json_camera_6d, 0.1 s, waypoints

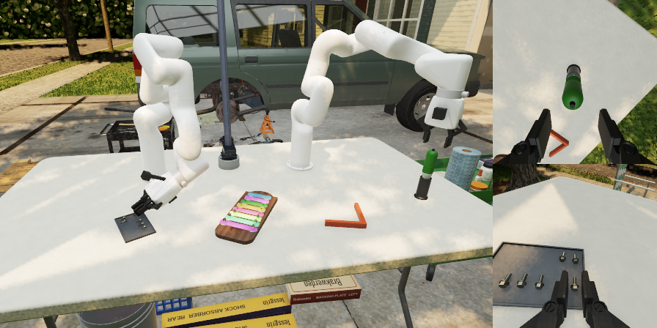R -367 150 1055, -76 60 -25, -57 -44 69, 17. L 674 -88 1073, 0 91 41, 64 31 -70, 60. Camera 1360, 0 -91 -41
{"right": {"position": [-0.367, 0.150, 1.055], "rotation": [-0.310, -0.667, -0.678, -0.573, -0.438, 0.693], "gripper": 0.017}, "left": {"position": [0.674, -0.088, 1.073], "rotation": [0.770, -0.263, 0.581, 0.638, 0.314, -0.703], "gripper": 0.060}}

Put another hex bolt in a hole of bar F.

{"right": {"position": [-0.369, 0.152, 1.054], "rotation": [-0.312, -0.665, -0.678, -0.573, -0.438, 0.693], "gripper": 0.017}, "left": {"position": [0.675, -0.089, 1.073], "rotation": [0.770, -0.263, 0.581, 0.638, 0.314, -0.703], "gripper": 0.060}}
